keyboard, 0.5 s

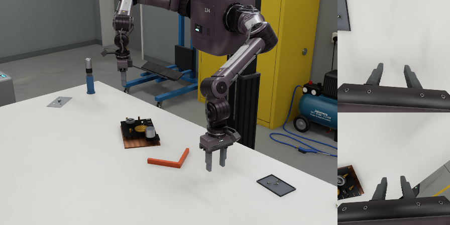R -222 690 1952, 0 100 0, -5 0 100, 30. L 157 765 1293, 0 100 0, -85 0 -53, 48. Base. Camera 842, 0 40 92, 100 1 0

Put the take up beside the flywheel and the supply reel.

R> a2 f1 w3 L> a2 r2 w3 B -4 28 3.0
